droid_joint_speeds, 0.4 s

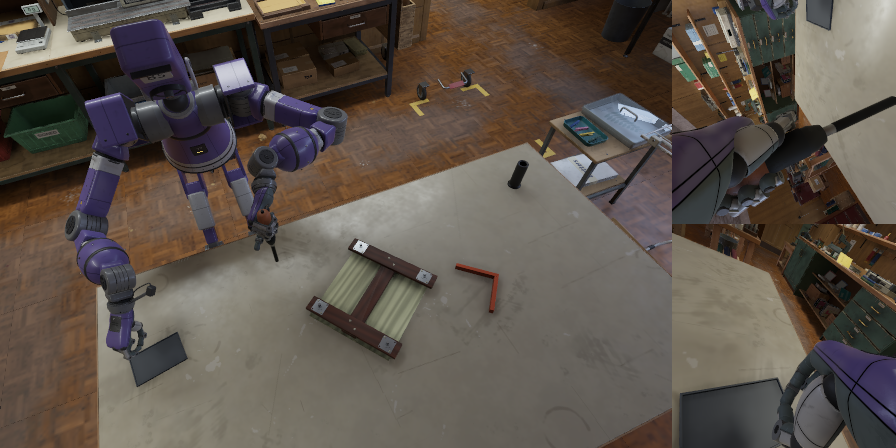R joints 72 40 -36 87 23 -79 61, 632 -313 65, 6 6 -100, 82 -57 2, 0, tips 18 39 106, 19 52 108, 6 45 64, -10 43 57. L joints 107 51 -70 119 30 -60 -20, 629 145 314, 86 37 -35, -37 93 8, 0, tips 65 -96 79, 21 -30 71, 5 -26 63, -11 -25 56. Torso joints 379. Base. Camera 1227 100 1119, -58 19 -79, 37 93 -5

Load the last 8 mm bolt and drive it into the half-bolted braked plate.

[0.04, 0.15, -0.03, 0.31, 0.30, 0.08, -0.54, 1.00, 0.000, 0.000, 0.000, 0.000, 0.000, 0.000, 0.000, 0.000, 0.000, 0.000, 0.000, 0.000, 0.03, -0.06, 0.01, -0.10, 0.19, 0.08, -0.07, 1.00, 0.000, 0.000, 0.000, 0.000, 0.000, 0.000, 0.000, 0.000, 0.000, 0.000, 0.000, 0.000, 0.000, 0.000, 0.000, 0.000]
